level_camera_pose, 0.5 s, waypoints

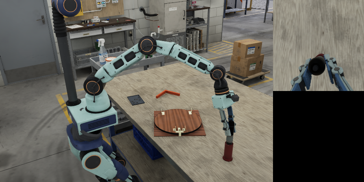R 403 706 1049, 20 95 -25, -77 -1 -63, 30. Base. Camera 1635, -3 41 91, 100 6 0
R601676512520595475423499437030 B500500500

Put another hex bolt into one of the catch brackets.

R601677512520595476423500437060
